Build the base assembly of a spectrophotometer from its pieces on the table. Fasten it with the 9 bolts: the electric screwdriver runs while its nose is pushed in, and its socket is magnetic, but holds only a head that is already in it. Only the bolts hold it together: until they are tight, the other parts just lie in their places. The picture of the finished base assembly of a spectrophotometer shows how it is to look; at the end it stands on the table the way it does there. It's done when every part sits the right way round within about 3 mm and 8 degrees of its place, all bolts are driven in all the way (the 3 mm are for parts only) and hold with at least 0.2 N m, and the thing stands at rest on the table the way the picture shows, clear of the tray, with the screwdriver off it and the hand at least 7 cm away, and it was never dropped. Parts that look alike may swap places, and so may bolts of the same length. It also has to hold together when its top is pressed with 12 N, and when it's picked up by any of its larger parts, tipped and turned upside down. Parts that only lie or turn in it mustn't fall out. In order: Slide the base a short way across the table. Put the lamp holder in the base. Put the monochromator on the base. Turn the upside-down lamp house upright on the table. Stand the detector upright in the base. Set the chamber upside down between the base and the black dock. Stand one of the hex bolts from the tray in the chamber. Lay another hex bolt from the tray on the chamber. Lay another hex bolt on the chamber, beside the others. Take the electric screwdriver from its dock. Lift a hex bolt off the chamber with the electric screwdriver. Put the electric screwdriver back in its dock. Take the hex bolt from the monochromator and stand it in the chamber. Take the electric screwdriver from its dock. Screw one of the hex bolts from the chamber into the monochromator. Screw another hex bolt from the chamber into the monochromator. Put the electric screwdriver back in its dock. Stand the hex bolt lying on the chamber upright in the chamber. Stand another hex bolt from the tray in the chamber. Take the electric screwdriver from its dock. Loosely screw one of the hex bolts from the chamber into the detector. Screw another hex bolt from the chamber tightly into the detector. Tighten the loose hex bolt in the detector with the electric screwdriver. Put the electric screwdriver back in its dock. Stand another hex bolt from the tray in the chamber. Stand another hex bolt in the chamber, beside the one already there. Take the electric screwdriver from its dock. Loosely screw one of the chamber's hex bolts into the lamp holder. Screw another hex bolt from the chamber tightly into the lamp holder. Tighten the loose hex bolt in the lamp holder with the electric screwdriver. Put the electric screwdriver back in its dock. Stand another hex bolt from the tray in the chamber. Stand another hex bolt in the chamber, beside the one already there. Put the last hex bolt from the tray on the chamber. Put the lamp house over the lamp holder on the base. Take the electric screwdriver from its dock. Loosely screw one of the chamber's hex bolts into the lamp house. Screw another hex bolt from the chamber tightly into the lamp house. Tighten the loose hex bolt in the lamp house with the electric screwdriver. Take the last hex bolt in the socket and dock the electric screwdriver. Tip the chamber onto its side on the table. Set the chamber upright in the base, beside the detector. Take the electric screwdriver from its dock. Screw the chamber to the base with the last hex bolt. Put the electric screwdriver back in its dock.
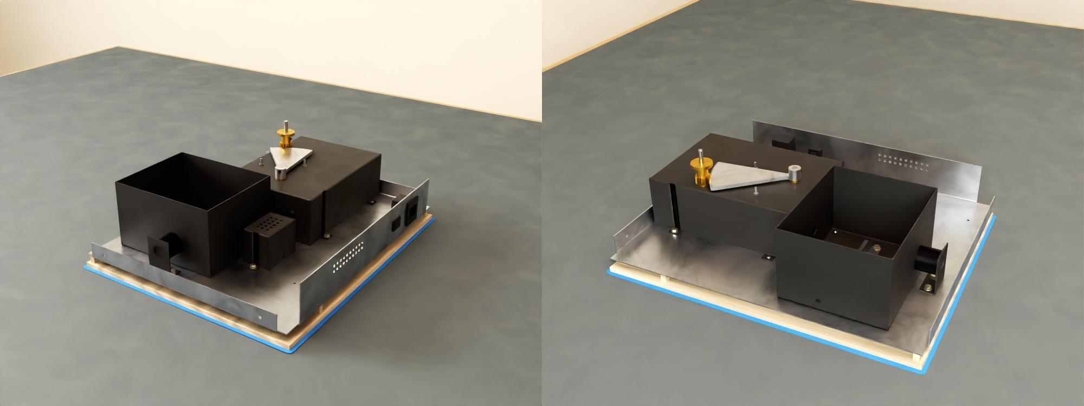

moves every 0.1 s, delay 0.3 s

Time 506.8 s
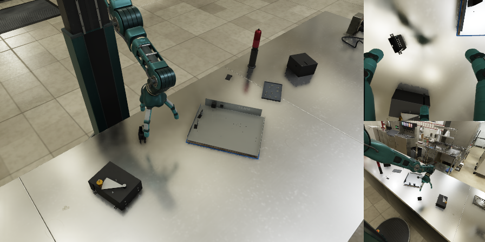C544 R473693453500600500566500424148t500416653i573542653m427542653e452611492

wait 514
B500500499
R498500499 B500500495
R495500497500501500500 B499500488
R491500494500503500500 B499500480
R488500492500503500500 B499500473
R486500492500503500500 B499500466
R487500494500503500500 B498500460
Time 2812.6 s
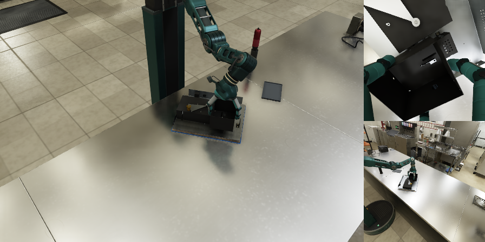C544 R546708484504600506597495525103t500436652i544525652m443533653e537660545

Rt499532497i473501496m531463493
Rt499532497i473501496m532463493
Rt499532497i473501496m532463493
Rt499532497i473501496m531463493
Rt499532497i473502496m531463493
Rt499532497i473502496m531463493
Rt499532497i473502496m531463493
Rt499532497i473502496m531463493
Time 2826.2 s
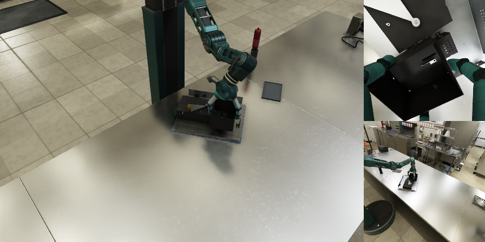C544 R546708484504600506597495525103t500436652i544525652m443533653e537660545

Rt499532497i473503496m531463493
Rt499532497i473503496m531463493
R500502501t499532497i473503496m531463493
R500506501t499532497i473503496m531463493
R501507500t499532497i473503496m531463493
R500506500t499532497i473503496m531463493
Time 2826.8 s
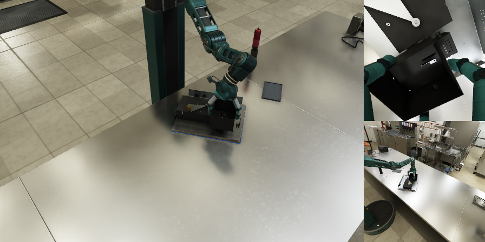C544 R546708484504600506597495525103t500436652i544525652m443533653e537661546

R500505500t499532497i473503496m531463493
R500505501500500501500t499532497i473503496m531463493
R500504500t499532497i473503496m531463493
R500503500t499532497i473503496m531463493
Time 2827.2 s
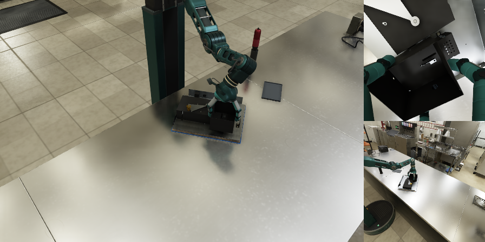C544 R546712484504600506597495525103t500436652i544525652m443533653e537661546

R500503500t499532497i473503496m531463493
R500504500t499532497i473503496m531463493
R500502500t499532497i473503496m531463493
Rt499532497i473503496m531463493
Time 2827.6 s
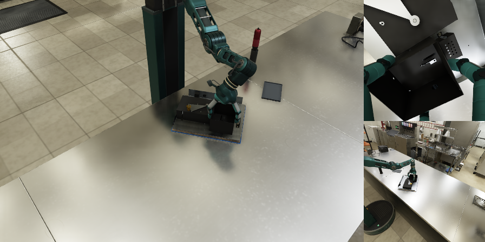C544 R546714484503600507597496525103t500436652i544525652m443533653e537661546

Rt499532497i473503496m531463493
Rt499532497i473503496m531463493
Rt499532497i473503496m531463493
Rt499532497i473503496m531463493
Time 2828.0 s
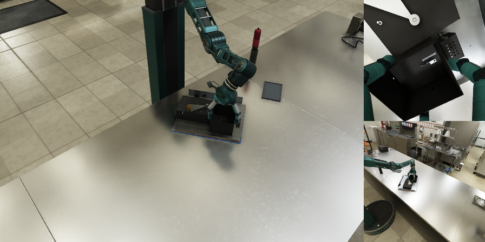C544 R546715484503600506597496525103t500436652i544525652m443533653e537661546

Rt499532497i473503496m531463493
Rt499532497i473503496m531463493
Rt499532497i473503496m531463493
Rt499532497i473503496m531463493
Rt499532497i473503496m531463493
Rt499532497i473503496m531463493
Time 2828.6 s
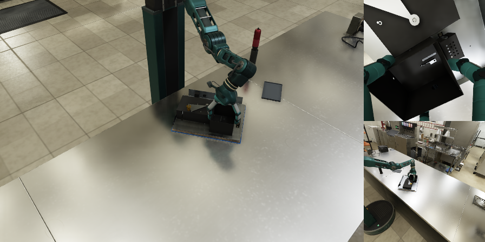C544 R546715484503600506597496525103t500436652i544525652m443533653e537661546

Rt499532497i473503496m531463493
Rt499532497i473503496m531463493
Rt499532497i473503496m531463493
Rt499532497i473503496m531463493
Rt499532497i473503496m531463493
Rt499532497i473503496m531463493
Rt499532497i473503496m531463493
Rt499532497i473503496m531463493
Rt499532497i473503496m531463493
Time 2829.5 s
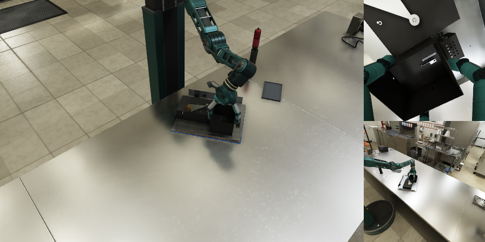C544 R546715484503600507597496525103t500436652i544525652m443533653e537661546

Rt499532497i473503496m531463493
Rt499532497i473503496m531463493
Rt499532497i473503496m531463493
Rt499532497i473503496m531463493
Rt499532497i473503496m531463493
Rt499532497i473503496m531463493
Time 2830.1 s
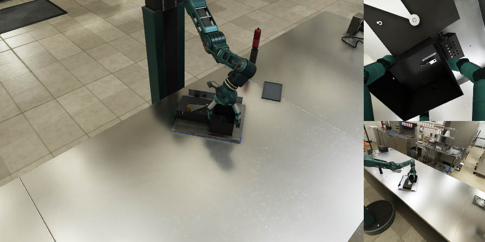C544 R546715484503600507597496525103t500436652i544525652m443533653e537661546

Rt499532497i473503496m531463493
Rt499532497i473503496m531463493
Rt499532497i473503496m531463493
Rt499532497i473503496m531463493
Rt499532497i473503496m531463493
Rt499532497i473503496m531463493
